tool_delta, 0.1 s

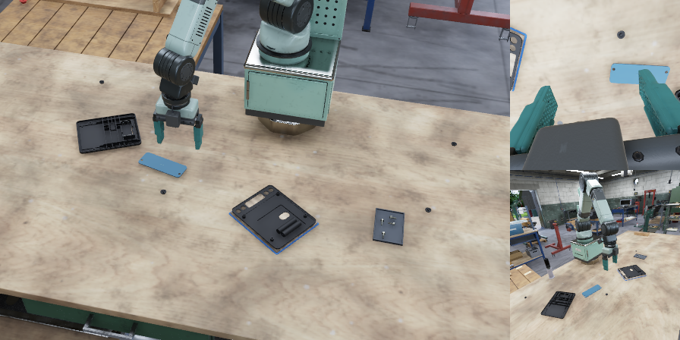R -159 1043 1187, 0 100 0, -98 0 20, 89. Camera 1249, 2 69 72, 100 -3 0

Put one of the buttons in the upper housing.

R505521549500500500497
